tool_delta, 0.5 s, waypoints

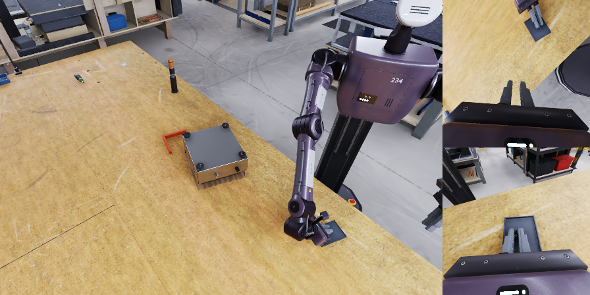R 417 970 534, 76 57 30, 37 0 -93, 8. L 664 783 447, -39 91 -17, 19 26 94, 15. Base. Camera 1748, 0 70 71, 100 0 0

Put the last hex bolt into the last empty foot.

R544496455493490553498 L500500500 B500500500
